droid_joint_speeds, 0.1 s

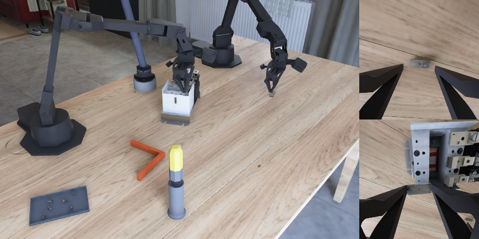R joints 56 19 81 0 74 26, 320 -78 139, 6 9 -99, -50 86 5, 39. L joints 25 23 95 -6 67 43, 452 312 40, -2 13 -99, -26 96 13, 53. Camera 1019 -832 664, -59 60 -54, 72 69 -1

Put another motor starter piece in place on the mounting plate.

[0.00, 0.00, 0.00, 0.00, -0.02, 0.00, 0.56, 0.00, 0.01, 0.00, 0.00, -0.02, 0.00, 0.23]
